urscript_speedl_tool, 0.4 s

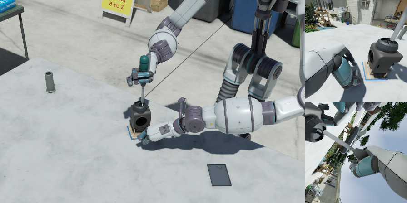R -68 806 1241, -90 -1 -43, 43 -4 -90, 0, tips 48 75 129, 29 48 84, 8 47 83. L 43 1075 1181, -28 83 49, 88 1 47, 8, tips 24 -38 134, 26 -79 135, 9 -54 93. Base. Camera 1112, 3 60 80, 100 -5 0

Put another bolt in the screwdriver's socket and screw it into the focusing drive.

speedl(in_tool([0.002, 0.000, 0.000, 0.00, 0.00, 0.00]), a=5) # right
rq_move(255) # right
set_thumb([0.000, 0.000, 0.000]) # right
set_index([0.000, 0.000, 0.000]) # right
set_middle([0.000, 0.000, 0.000]) # right
speedl(in_tool([0.000, 0.000, 0.000, 0.00, 0.00, 0.00]), a=5) # left
rq_move(237) # left
set_thumb([0.000, 0.000, 0.000]) # left
set_index([0.000, 0.000, 0.000]) # left
set_middle([0.000, 0.000, 0.000]) # left
set_base([0.000, 0.000, 0.000])
